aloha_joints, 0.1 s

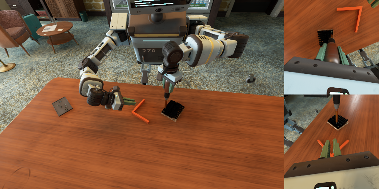R joints 95 37 -61 78 -57 83 -83, 537 -116 128, -31 79 -53, 90 42 9, 11. L joints 133 23 -89 95 -78 95 26, 502 73 216, 0 0 -100, -73 -69 0, 34. Torso joints 351. Base. Camera 997 17 717, -66 -11 -74, -10 99 -5
[2.328, 0.406, -1.551, 1.664, -1.361, 1.658, 0.456, 0.31, 1.654, 0.642, -1.063, 1.364, -0.992, 1.452, -1.453, 0.10, 0.351, 0.000, 0.000, 0.000]

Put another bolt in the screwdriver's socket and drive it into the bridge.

[2.320, 0.407, -1.554, 1.672, -1.369, 1.650, 0.460, 0.00, 1.714, 0.742, -1.072, 1.407, -1.028, 1.536, -1.479, 0.10, 0.350, 0.000, 0.000, 0.000]
